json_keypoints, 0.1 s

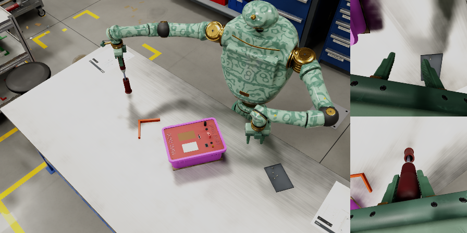R 362 -718 257, 0 0 -100, -75 -66 1, 35. L 429 190 171, 0 0 -100, -50 87 0, 56. Base. Camera 1404 448 1521, -51 -39 -76, -55 83 -6
{"right": {"points": [362.8, -717.6, 376.6, 382.9, -699.9, 256.4, 341.7, -736.2, 256.7]}, "left": {"points": [429.2, 189.5, 291.3, 410.4, 222.4, 171.3, 448.1, 156.7, 171.3]}, "base": [0.0, 0.0, 0.000]}

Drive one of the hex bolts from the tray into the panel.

{"right": {"points": [362.3, -717.6, 408.0, 377.7, -704.1, 287.9, 346.0, -732.1, 288.1]}, "left": {"points": [429.2, 190.0, 291.1, 410.4, 222.9, 171.1, 448.1, 157.2, 171.1]}}
